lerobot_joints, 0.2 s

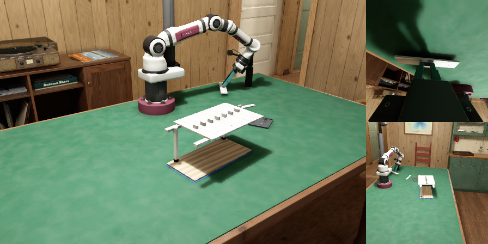R joints -82 69 55 -17 104 -9, -10 427 38, -34 -44 -83, 80 -60 -1, 17. Camera 1231 -710 570, -75 52 -41, 57 82 0
{"j1.pos": -82.5, "j2.pos": 68.8, "j3.pos": 54.9, "j4.pos": -17.2, "j5.pos": 104.4, "j6.pos": -9.2, "grip.pos": 21}

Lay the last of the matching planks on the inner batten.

{"j1.pos": -79.1, "j2.pos": 60.7, "j3.pos": 66.5, "j4.pos": -16.9, "j5.pos": 98.2, "j6.pos": -11.5, "grip.pos": 0}
